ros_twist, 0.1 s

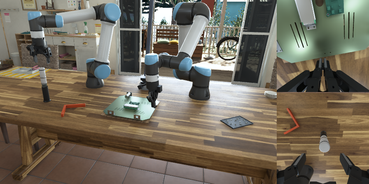R 435 -588 1038, 0 -1 -100, 0 -100 1, 85. L 414 145 826, -4 7 -100, -97 22 6, 3. Camera 1522 347 1338, -90 -24 -37, -26 96 1

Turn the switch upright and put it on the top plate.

right_twist: {linear: {x: 0.000, y: 0.000, z: 0.000}, angular: {x: 0.00, y: 0.00, z: 0.00}}
right_gripper: {position: 0.085}
left_twist: {linear: {x: -0.049, y: -0.037, z: -0.005}, angular: {x: -0.20, y: -0.13, z: 0.45}}
left_gripper: {position: 0.000}
